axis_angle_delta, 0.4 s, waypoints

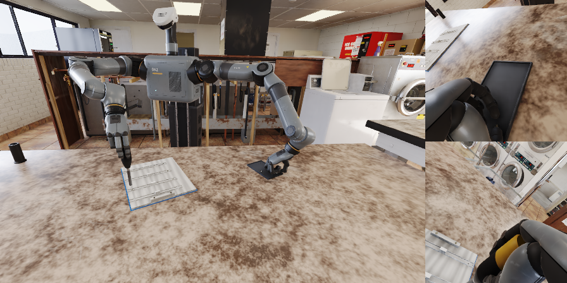R 611 65 933, 2 4 -100, 83 56 4, 27, tips 17 27 123, 26 70 124, 6 70 124, -14 42 56. L 306 624 764, -9 14 -99, -12 98 15, 4, tips 17 -32 107, 25 -61 109, 6 -44 75, -13 -40 67. Base. Camera 1150 526 1245, -90 -23 -38, -26 97 2

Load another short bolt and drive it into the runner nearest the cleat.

right position: 0.0 0.0 0.1; gripper: 1.1; thumb: 0.5 3.4 -1.4; index: 0.0 -1.7 -0.5; middle: -0.1 -1.6 -0.7; ring: 0.0 0.0 0.0
left position: -0.1 0.0 0.0; gripper: 0.4; thumb: 0.0 0.0 0.1; index: 0.0 0.0 0.0; middle: 0.0 0.0 0.0; ring: 0.0 0.0 0.0
